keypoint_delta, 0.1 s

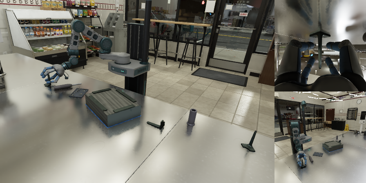R -711 535 1355, -73 44 -52, 16 -63 -76, 59, tips 0 -40 157, 39 0 157, 0 39 157, -39 0 157. Base. Camera 1358, 2 41 91, 100 -5 0

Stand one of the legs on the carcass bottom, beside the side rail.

R499498500502505504502500496t500500500i500500500m500500500r500500500 B500500500
